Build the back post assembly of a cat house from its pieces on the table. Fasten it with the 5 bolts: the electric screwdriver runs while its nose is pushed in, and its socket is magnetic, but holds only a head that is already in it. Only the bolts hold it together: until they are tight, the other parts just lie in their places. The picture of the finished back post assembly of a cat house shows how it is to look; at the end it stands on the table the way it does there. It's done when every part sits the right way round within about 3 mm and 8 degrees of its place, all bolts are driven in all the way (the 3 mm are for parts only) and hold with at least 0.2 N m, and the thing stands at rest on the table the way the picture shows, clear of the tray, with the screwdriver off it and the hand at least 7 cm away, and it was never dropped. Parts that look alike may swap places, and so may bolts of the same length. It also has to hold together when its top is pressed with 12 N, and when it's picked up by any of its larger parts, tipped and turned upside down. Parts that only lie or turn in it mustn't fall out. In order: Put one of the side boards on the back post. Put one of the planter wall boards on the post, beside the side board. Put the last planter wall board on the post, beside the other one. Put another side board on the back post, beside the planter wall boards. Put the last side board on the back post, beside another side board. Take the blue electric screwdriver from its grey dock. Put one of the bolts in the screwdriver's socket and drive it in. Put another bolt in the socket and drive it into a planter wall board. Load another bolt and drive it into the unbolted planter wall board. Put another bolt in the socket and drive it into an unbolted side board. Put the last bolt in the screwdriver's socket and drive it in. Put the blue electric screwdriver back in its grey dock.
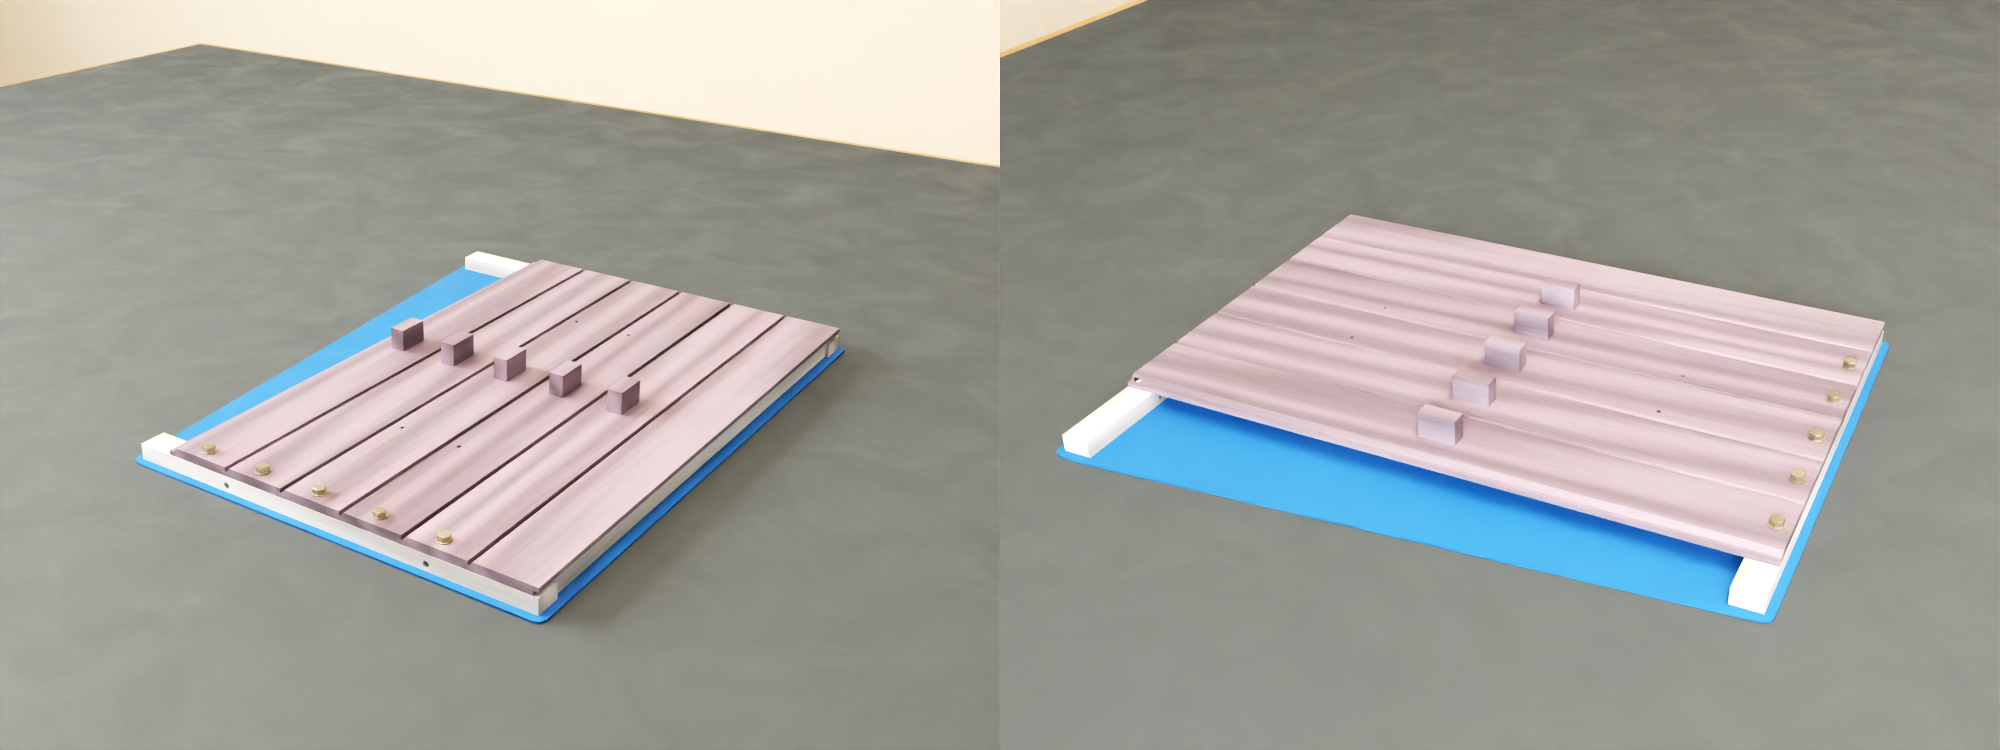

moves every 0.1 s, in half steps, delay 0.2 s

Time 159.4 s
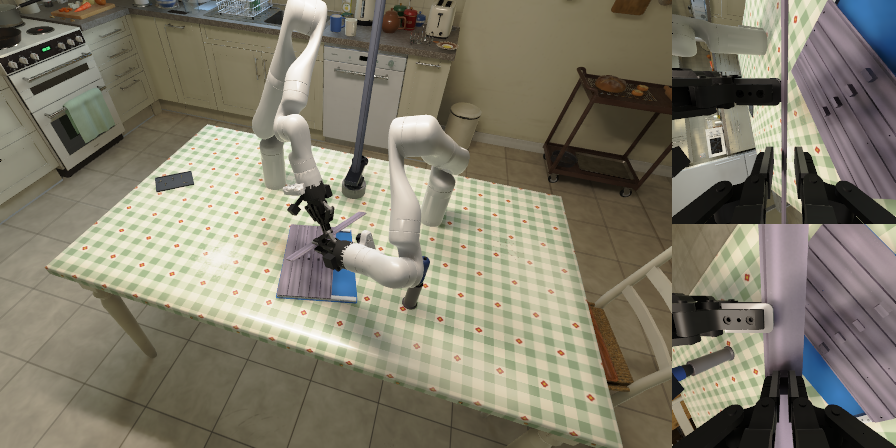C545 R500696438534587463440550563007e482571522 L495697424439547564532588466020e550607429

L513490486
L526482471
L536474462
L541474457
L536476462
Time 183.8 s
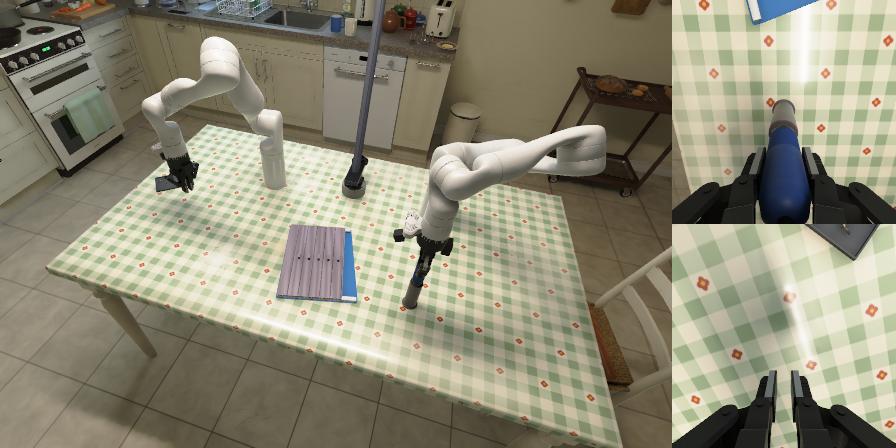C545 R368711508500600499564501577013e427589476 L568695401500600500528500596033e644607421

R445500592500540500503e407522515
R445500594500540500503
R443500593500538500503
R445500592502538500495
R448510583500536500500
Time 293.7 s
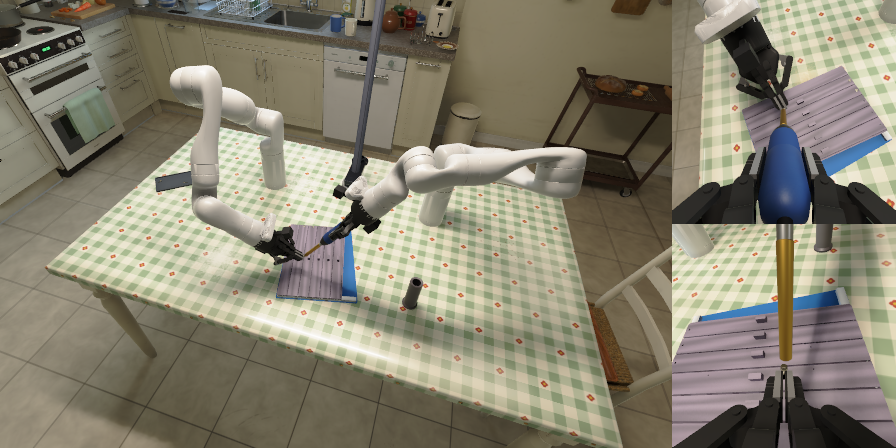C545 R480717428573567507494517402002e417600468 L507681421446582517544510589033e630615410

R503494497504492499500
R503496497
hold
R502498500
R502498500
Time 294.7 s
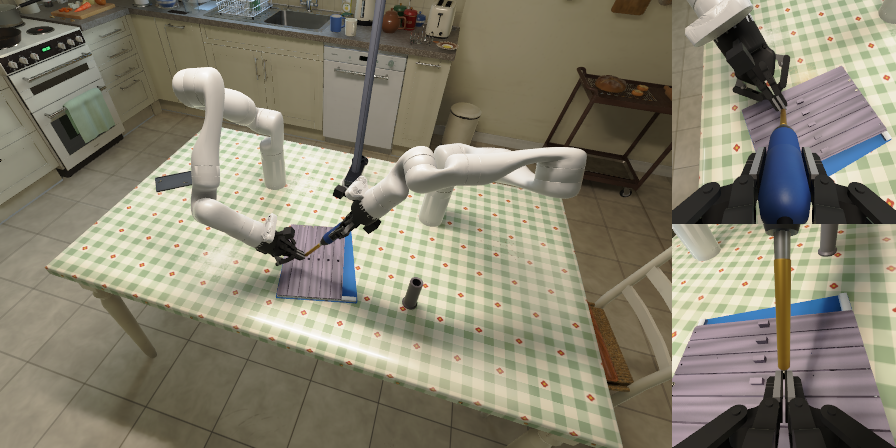C545 R481715427573567509496518402002e418599468 L508680421446582517544510589033e630615410

R500498500494508501500
R500500502494508501500
hold
R500500500498502500500
hold
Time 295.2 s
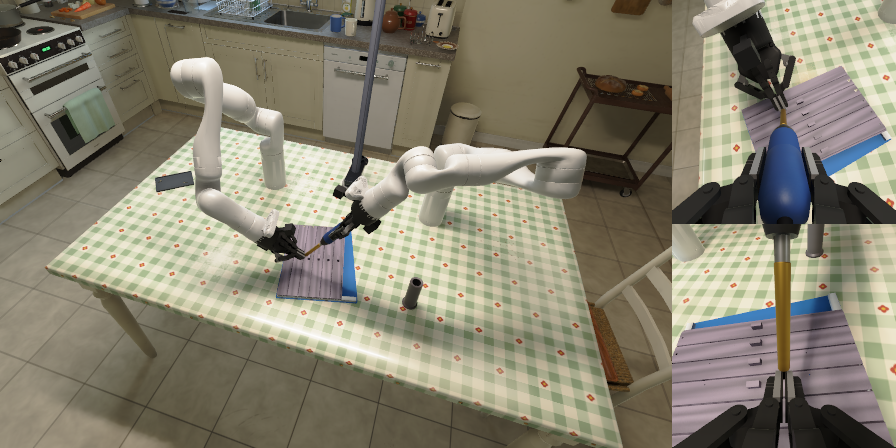C545 R481714428573568501488513402002e417596472 L507681421446582517544510589033e630615410

hold
L500498500499500502500
hold
L500498500
hold
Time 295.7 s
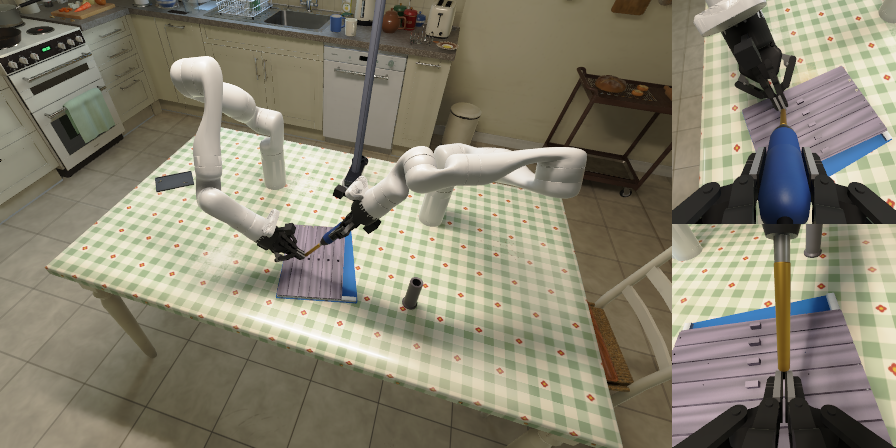C545 R481714427573568500488513402002e417596472 L507681421446582517544511589033e631615410

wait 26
R500500500500500500514
R500500500500500500505
hold
hold
hold
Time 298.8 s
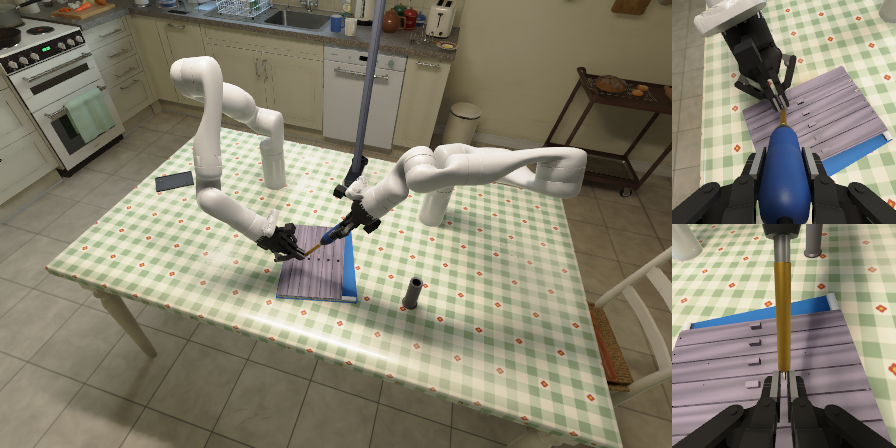C545 R481714428573568500488513402020e417596472 L507680421445582516544511589033e631615410

hold
R498498500
R490492500
R475480500502502500500
R451468504507508502500
R434464516517516504500 L501498504500500498500
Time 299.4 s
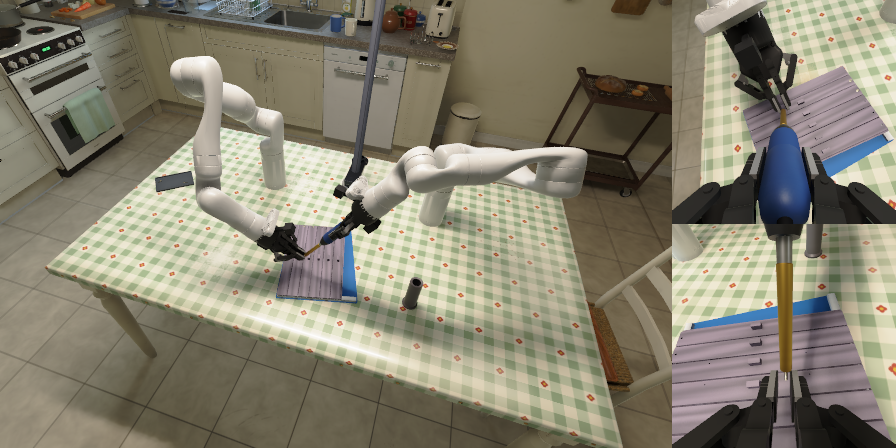C545 R480713428573568500488513402011e416595473 L507681421445582516544511589033e631615410

R428474534532530506500e507466535 L497498513501498496500
R426492549544542510500 L495498528500498492500
R430500557548548511500 L492500549499496486500
R430502557548552511500 L488498569497494480500
R432504556548552511500 L482496585496492474500
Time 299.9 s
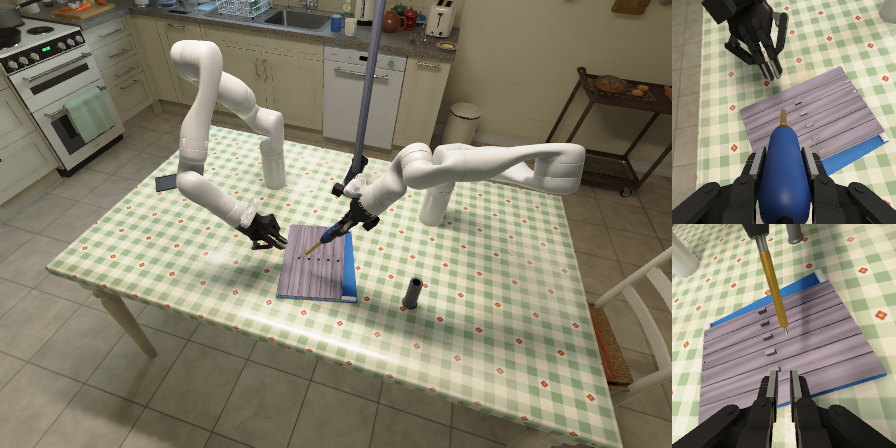C545 R462708435569572500463535414011e417586483 L507681425449585516543509590033e626609413

R433504554546552511500 L482496593495492470500
R431506552546554511500 L481496597495492470500e392430556
R429504553544556512500 L482496595495492470500
R429504553542556512500 L480496594495490470500
R429502555542556512500 L478494594495490472500
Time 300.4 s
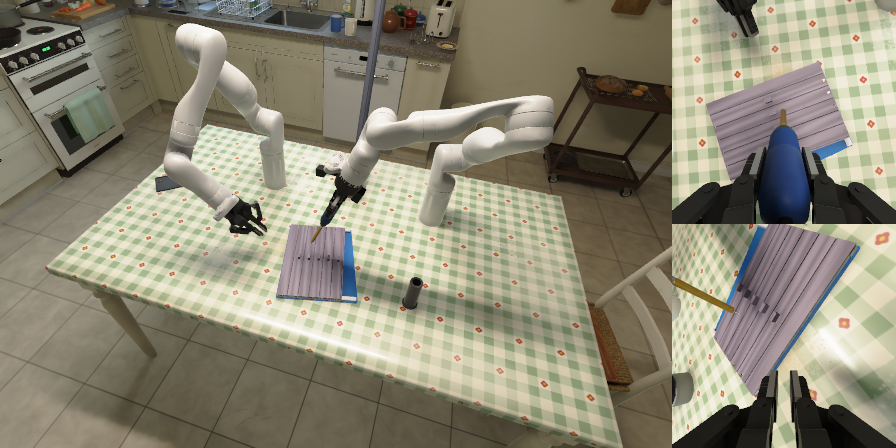C545 R443709449562579500427557462011e419581489 L502681448470595509538503593033e599589426

R427502555542556512500e513490509 L480494592494492475500
R427502555540558513500 L482494585494492475500
R427502555540560513500 L486498576495494479500
R427502555540562511500 L489510554497496486500
R425502556538564511500 L494522532496498493500e453512512
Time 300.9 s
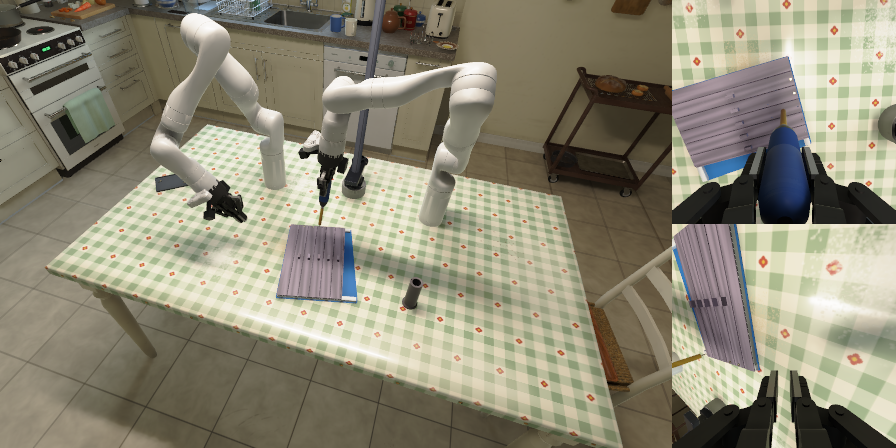C545 R424710464553585499418551526011e421578493 L497680472495600503530499595033e571583442

R423502556536566514500 L498524515499498496500
R422502559536566514500 L499520504
R422502559534568514500e498506490 L500514498
R422504559534568512500 L501510498
R426502560532570513500 L500506498
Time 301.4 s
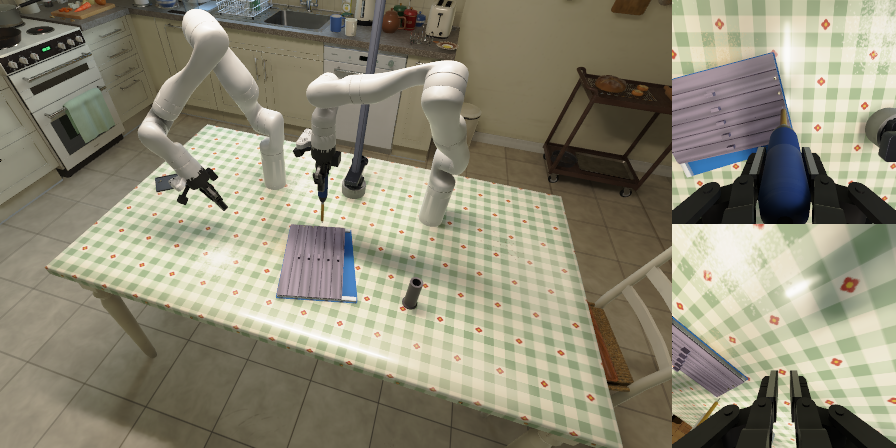C545 R403710480544590499448526582011e420578493 L496685478500600501528499596033e564585442

R424502560530570513500 L499504496
R424502560528570514500 L500502498
R422502561526572512500
R421502563524574513500e472524478
R421504563524574513500
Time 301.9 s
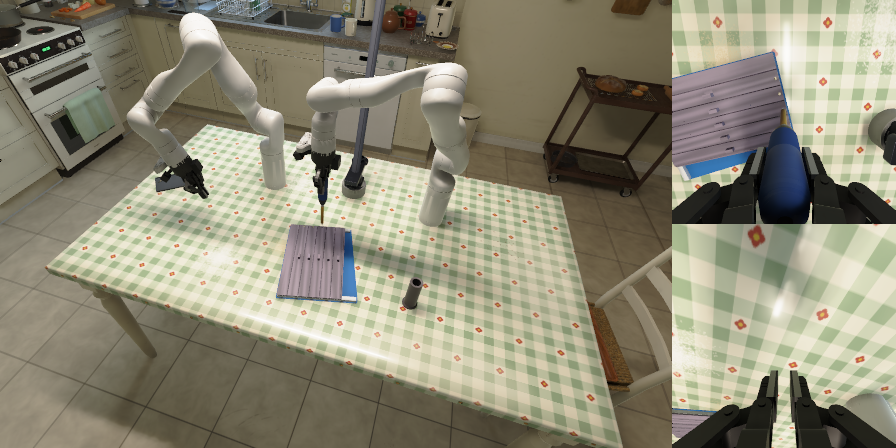C545 R384710497533595499509498600011e415581490 L496687477500600501528499596033e564586442

R422502561522572513500
R422500559519574512500
R422502559517574512500
R422504559516574513500
R422506559516576513500
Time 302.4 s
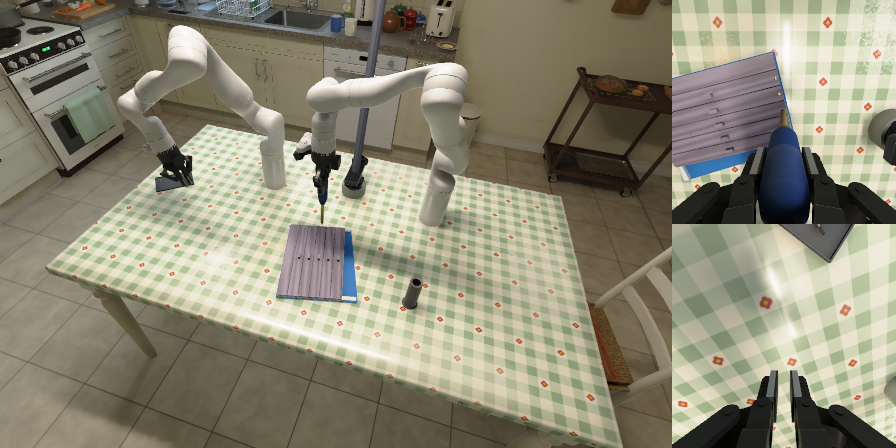C545 R364710513522598499570485569011e405589485 L496687477500600501528499596033e564586442

R424506558514576513500e445546487 L500498500500500498500
R425504556509574512500
R427502555507572513500
R430504557507572513500
R430506559505572513500e441552502
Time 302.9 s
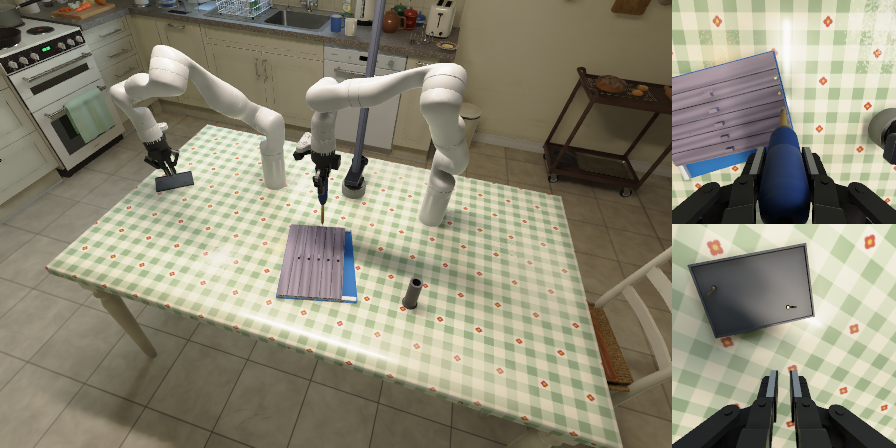C545 R345711528510599499599490507011e390600484 L496687477501600501528499596033e564586442

R432512558503568512500
R436524551500562510500e439556511
R457538533500542508500
R481546515501520504500
R496540501
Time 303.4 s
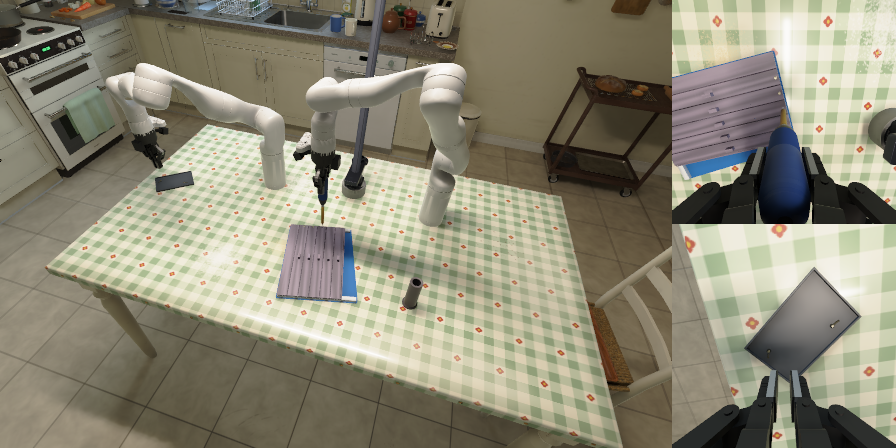C545 R328715542501600500586499448011e375614486 L496687477501600501528499596033e564586442

R499526496
R500512498
hold
hold
hold
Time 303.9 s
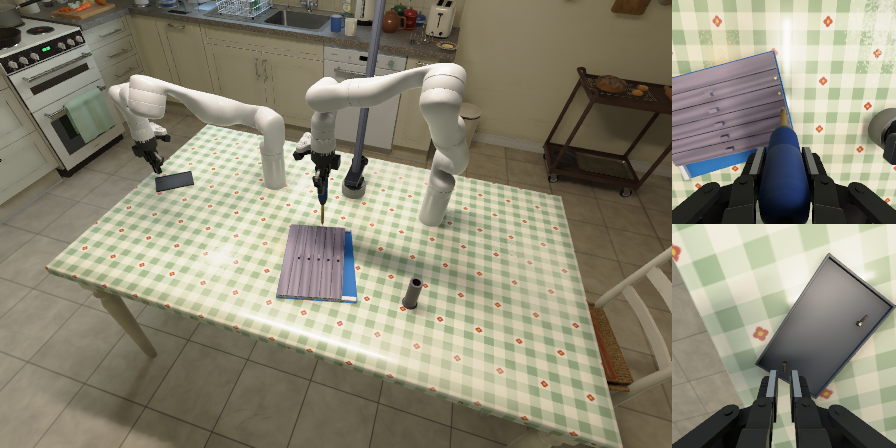C545 R327723542500600500583500444011e373617485 L496687477501600501528499596033e564586442

hold
hold
hold
hold
hold
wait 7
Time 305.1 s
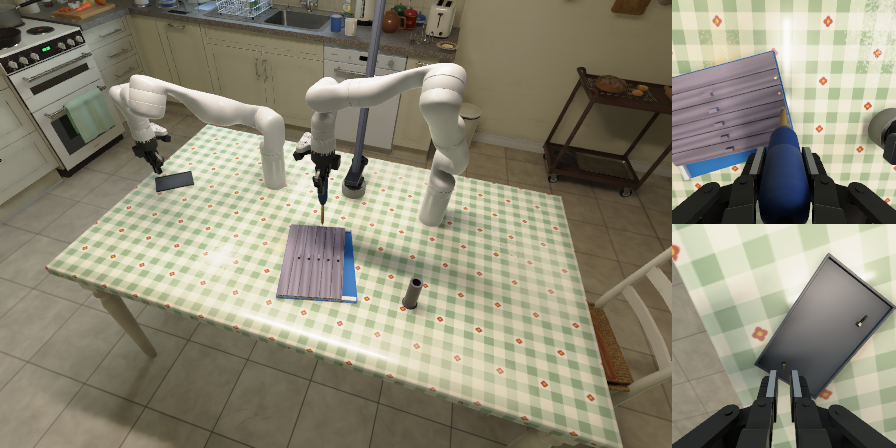C545 R327722542500600500583500445011e373617485 L496687477501600501528499596033e564586442

hold
hold
hold
hold
hold
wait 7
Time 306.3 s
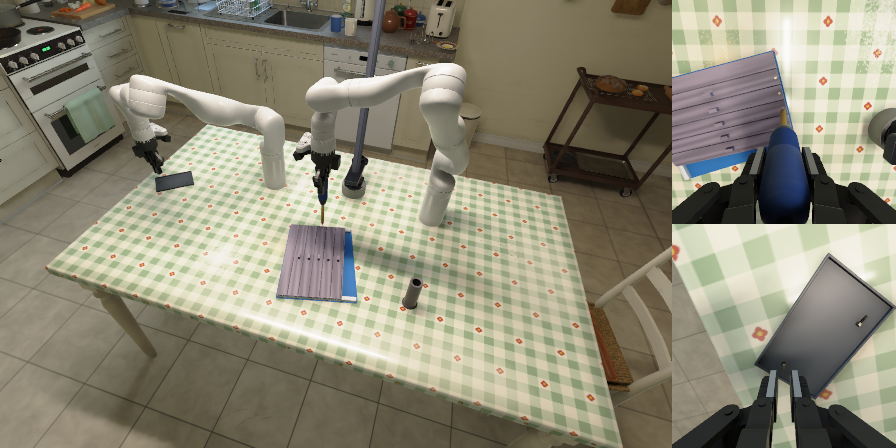C545 R327723542500600500583500445011e373617485 L496687477501600501528499596033e564586442

L498502500
L498506499
L500508500
L500508500
L500506500
L500504500
L500502500
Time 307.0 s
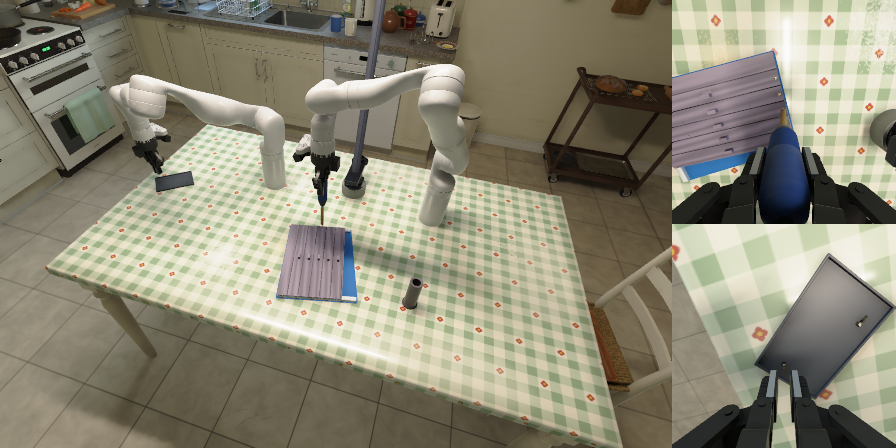C545 R327723542500600500583500445011e373617485 L496689477501600501528499596033e563587442

L500504500
hold
L500502502
hold
hold
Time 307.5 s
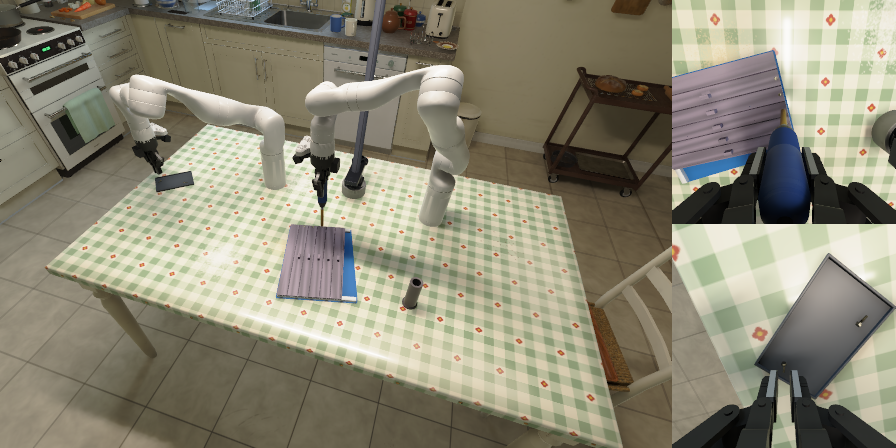C545 R327723542500600500583500445011e373617485 L496690477501600501528499596033e562587442

hold
hold
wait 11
L502496500
L502494500500500500500
L500494500
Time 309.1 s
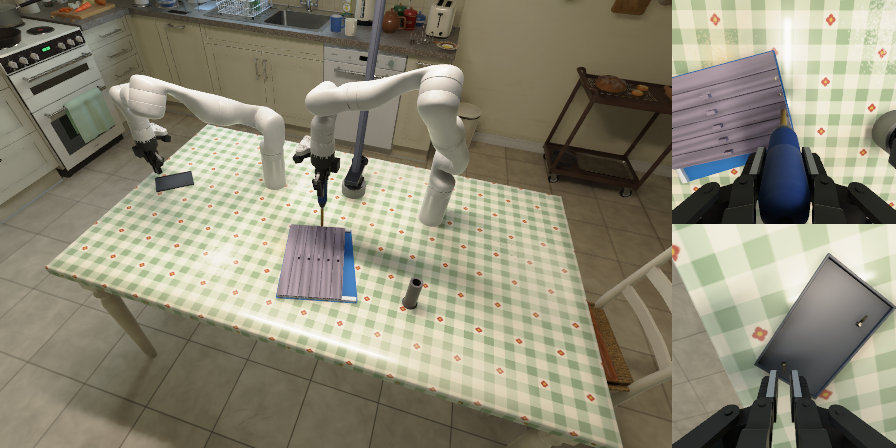C545 R327723542500600500583500445011e373617485 L496690477501600501528499596033e562587442

L499496502
hold
L500500500
L500502500
L500504500
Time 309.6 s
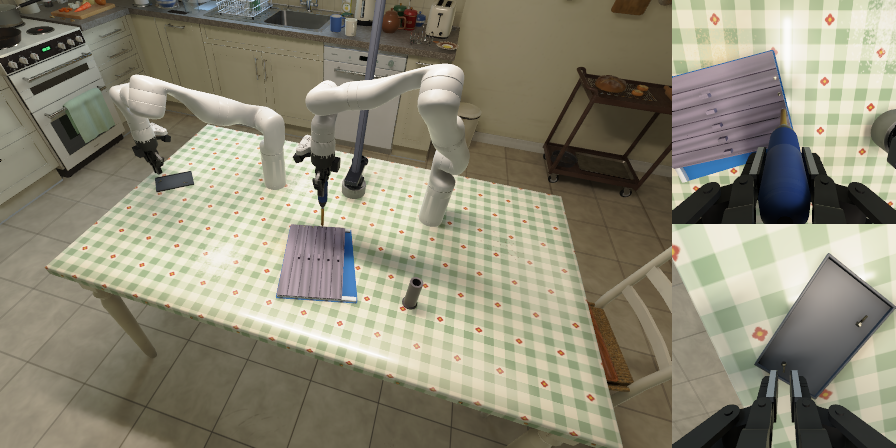C545 R327723542500600500583500445011e373617485 L496689478501600501528499596033e563586442

L500504500
hold
hold
hold
hold
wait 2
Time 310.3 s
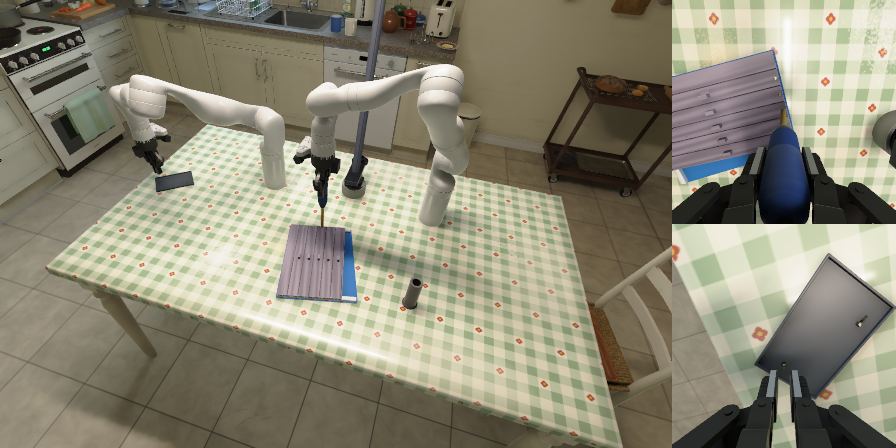C545 R327723542500600500583500445011e373617485 L496690477501600501528499596033e562587442

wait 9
L500502500
L500506500
L500508500
L500506500
L500508500
L500510500
L502512500
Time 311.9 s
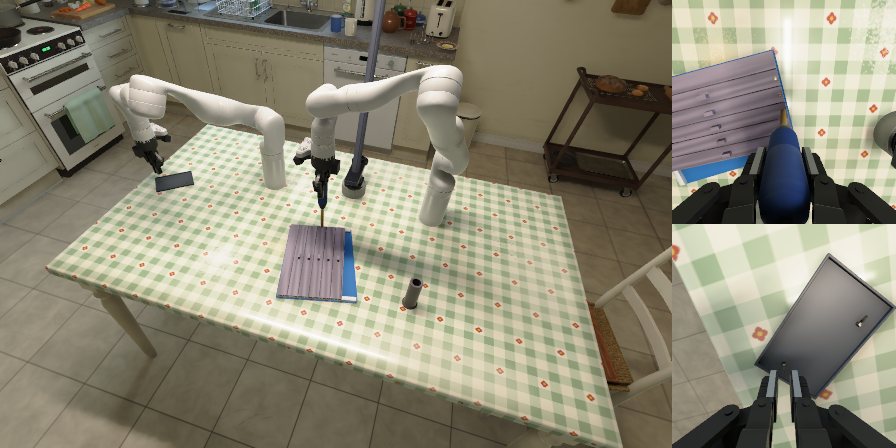C545 R327722542500600500583500445011e373617485 L496691478501600501528499596033e562587442

L502512500
hold
L500510498
hold
L502510500
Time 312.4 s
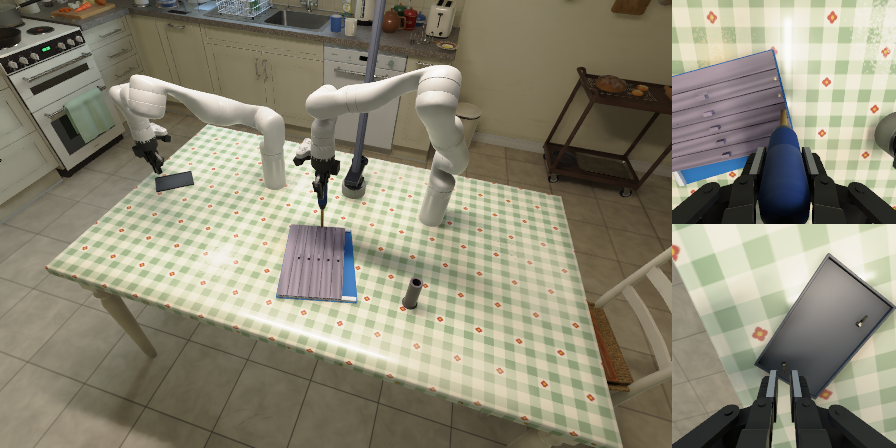C545 R327722542500600500583500445011e373617485 L496692478501600500528499596033e561587442

L502510500
hold
hold
L501510498
hold
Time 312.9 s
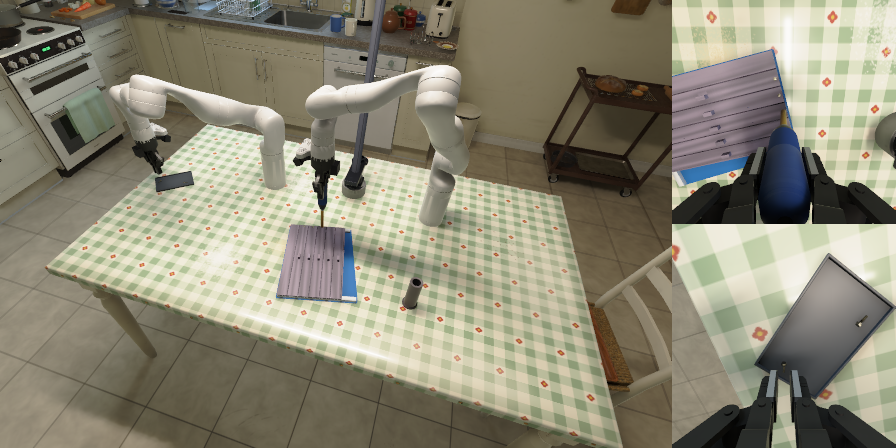C545 R327722542500600500583500445011e373617485 L496693478501600500528499596033e561587442

L501512498
hold
L500510500
hold
L502510500
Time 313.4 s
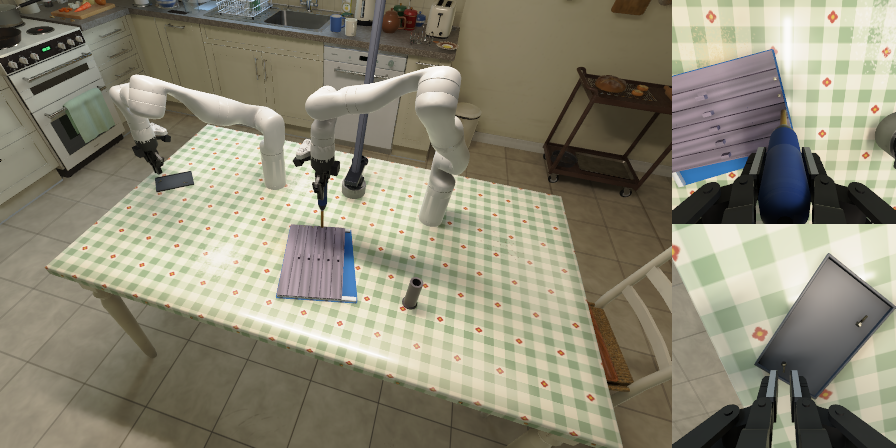C545 R327722542500600500583500445011e373617485 L496693478501600501528499596033e561587442

hold
hold
L500510500
hold
hold
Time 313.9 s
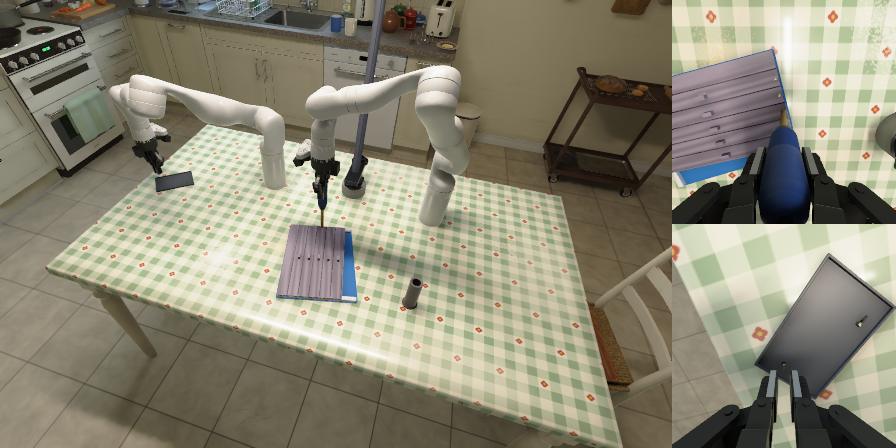C545 R327722542500600500583500445011e373617485 L496693478501600500528499596033e561587442

L502510500
L502512500
hold
hold
hold
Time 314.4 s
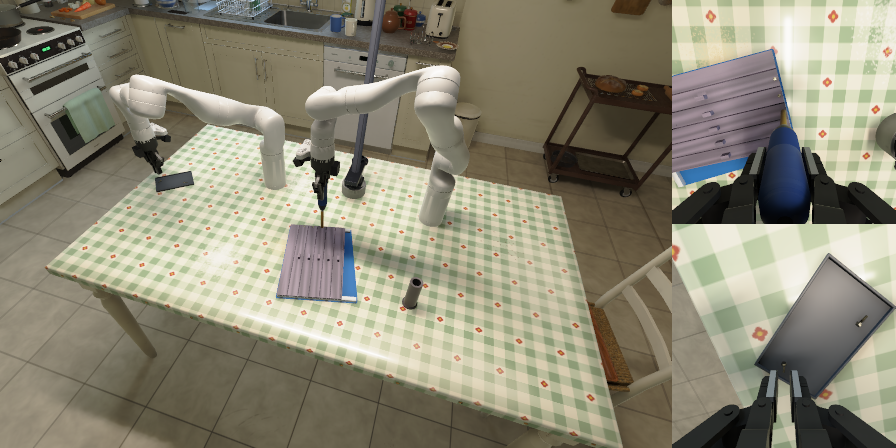C545 R327722542500600500583500445011e373617485 L496693478501600500528500596033e561587442

hold
L501512498
hold
hold
hold
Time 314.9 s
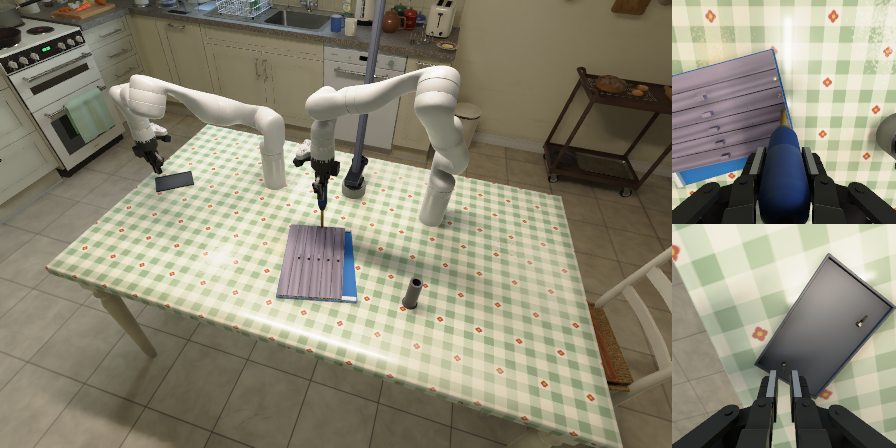C545 R327722542500600500583500445011e373617485 L496694478501600500528499596033e561588442

hold
hold
hold
hold
hold
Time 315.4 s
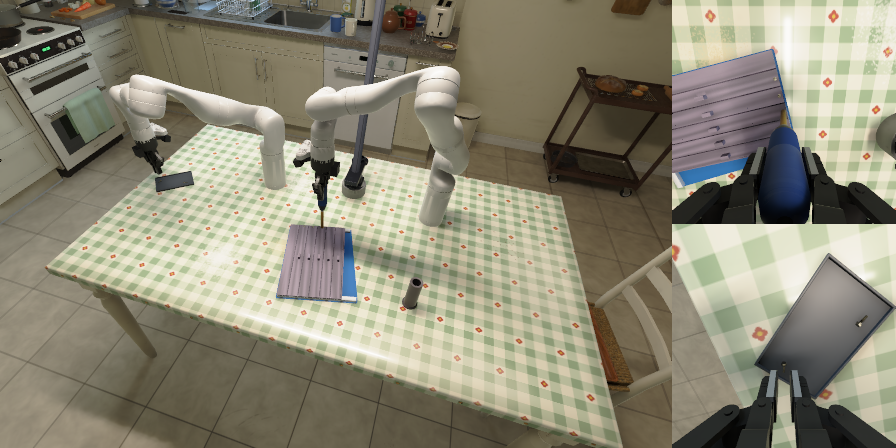C545 R327722542500600500583500445011e373617485 L496694477501600501527499596033e561588442

hold
hold
hold
hold
hold
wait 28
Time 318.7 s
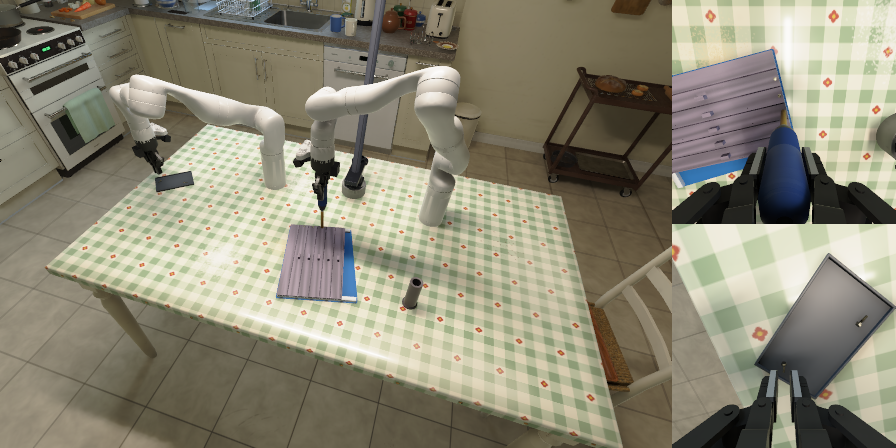C545 R327722542500600500583500445011e373617485 L496694478501600500528499596033e561588442

hold
hold
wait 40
R500502500 L502508500
R500510500 L502502500500498500500
R502520500500502500500 L504494499500496500500
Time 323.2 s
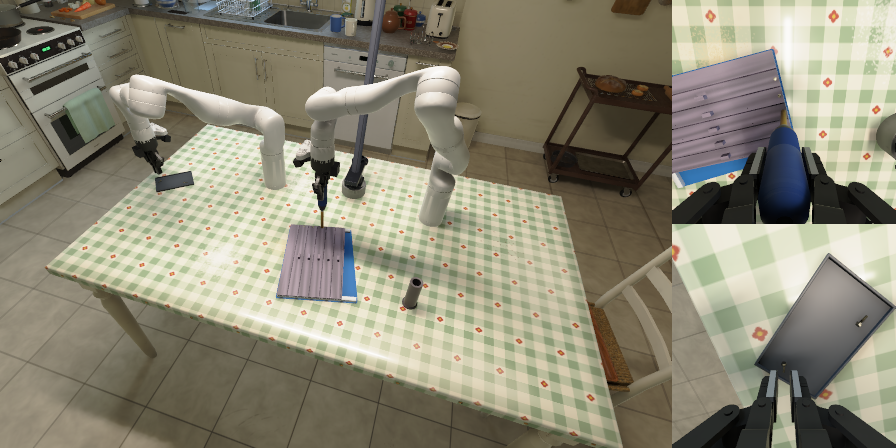C545 R327723542500600500583500445011e373617485 L496694478501600500528499596033e561588442

R502530500 L502494500
R500534500500502500500 L502490500
R500528500500502500500 L500474500500498498500
R500518500 L500458500e511492503
R498514500 L498454499
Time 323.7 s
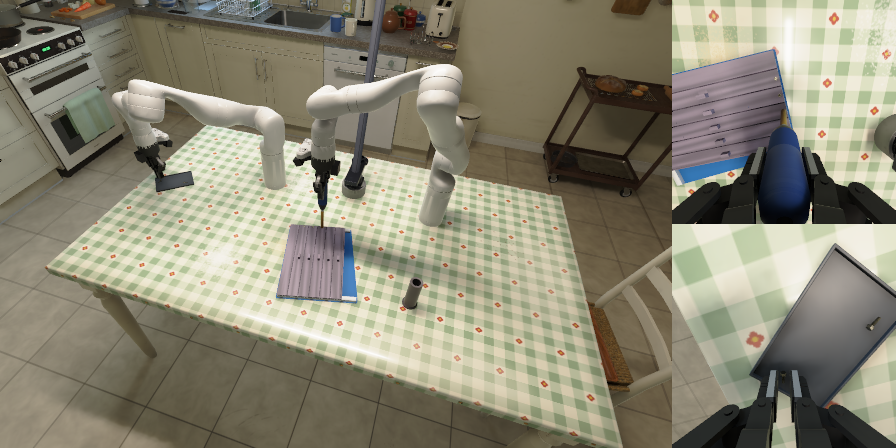C545 R327730542500600500582500443011e371621485 L496691477501600500526499597033e563586443

R500516500 L500460498
R500514500 L500470500
R500510500 L502482500
R500506500
hold
